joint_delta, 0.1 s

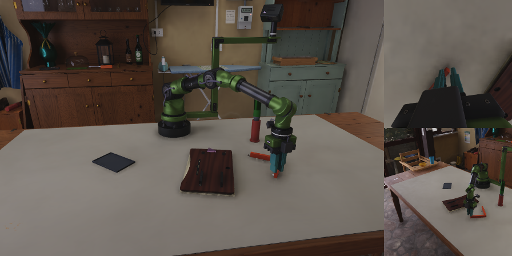R joints -29 65 8 40 -34 88 -1, 507 322 44, 1 0 -100, 18 -98 0, 16. Camera 1257 -93 507, -92 14 -36, 15 99 0

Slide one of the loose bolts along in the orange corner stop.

R502497512508491495424500
